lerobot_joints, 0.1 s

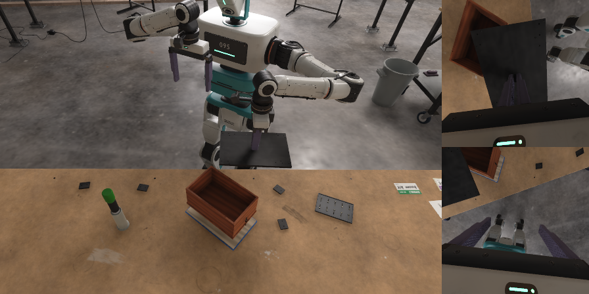R joints 105 10 -67 92 -73 114 -96, 372 -9 1180, -1 0 -100, 8 -100 0, 128. L joints 101 61 -87 108 -81 100 -13, 425 296 1054, 1 0 -100, -87 -48 0, 7. Torso joints 396. Base. Camera 1089 535 1767, -60 -34 -72, -51 86 2
{"right_j1.pos": 105.2, "right_j2.pos": 10.3, "right_j3.pos": -67.0, "right_j4.pos": 91.6, "right_j5.pos": -72.6, "right_j6.pos": 114.5, "right_j7.pos": -96.2, "right_grip.pos": 100, "left_j1.pos": 101.0, "left_j2.pos": 61.1, "left_j3.pos": -86.6, "left_j4.pos": 108.4, "left_j5.pos": -80.9, "left_j6.pos": 100.3, "left_j7.pos": -12.5, "left_grip.pos": 6, "t1.pos": 396.3, "forward.pos": 0.0, "left.pos": 0.0, "turn_left.pos": 0.0}

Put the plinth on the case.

{"right_j1.pos": 105.4, "right_j2.pos": 8.3, "right_j3.pos": -67.2, "right_j4.pos": 89.9, "right_j5.pos": -73.2, "right_j6.pos": 114.3, "right_j7.pos": -98.0, "right_grip.pos": 100, "left_j1.pos": 101.3, "left_j2.pos": 63.7, "left_j3.pos": -86.3, "left_j4.pos": 110.0, "left_j5.pos": -80.7, "left_j6.pos": 101.2, "left_j7.pos": -11.5, "left_grip.pos": 0, "t1.pos": 396.5, "forward.pos": 47.6, "left.pos": 2.0, "turn_left.pos": 6.1}
